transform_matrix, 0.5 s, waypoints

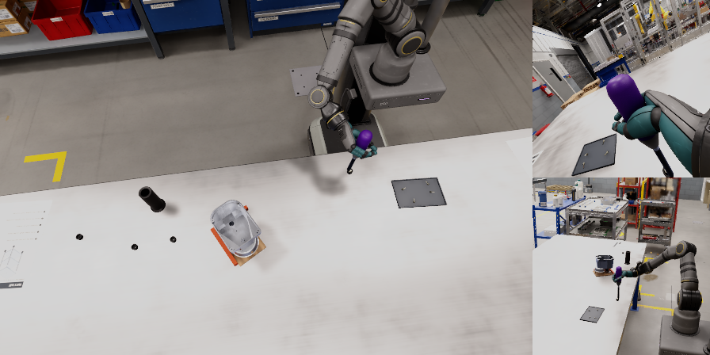R 462 -209 151, 37 88 -30, 91 -40 -5, 0, tips 13 39 103, 18 53 103, 3 41 103. Base. Camera 883 -536 870, -46 1 -89, 11 99 -4
matrix: 0.163 0.915 0.370 0.462 0.255 -0.401 0.880 -0.209 0.953 -0.049 -0.299 0.151; gripper: 0.000; thumb: 0.013 0.039 0.103; index: 0.018 0.053 0.103; middle: 0.003 0.041 0.103
base: 0.000 0.000 0.000

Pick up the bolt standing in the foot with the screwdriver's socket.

matrix: 0.252 0.681 0.687 0.475 0.171 -0.730 0.661 -0.217 0.952 -0.049 -0.301 0.149; thumb: 0.013 0.043 0.102; index: 0.017 0.052 0.103; middle: 0.004 0.039 0.103
